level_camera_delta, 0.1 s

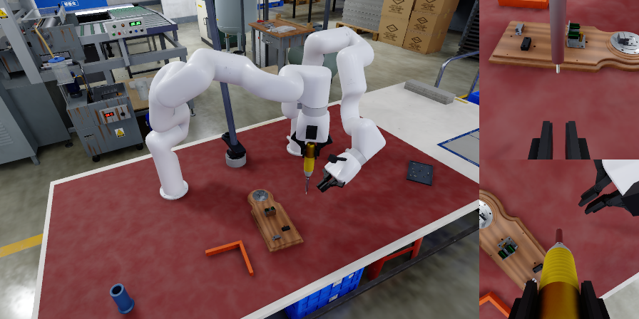R 207 569 790, 1 100 0, 96 -1 -28, 34. L 286 764 827, -77 52 -35, -42 0 91, 10. Camera 858, -3 60 80, 100 6 0

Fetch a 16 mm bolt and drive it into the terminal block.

R500499500500500500487 L506500502500500500500
